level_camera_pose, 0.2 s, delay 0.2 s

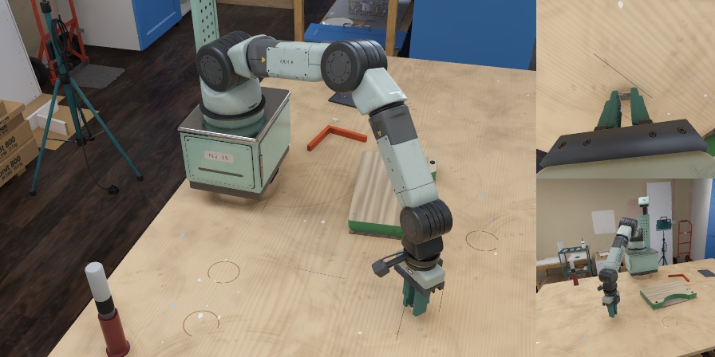R 260 959 867, 0 100 -1, -48 1 88, 20. Camera 1749, -3 58 81, 100 5 0
R565740467500600499452501588020

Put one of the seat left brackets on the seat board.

R570733490500600500493500600000
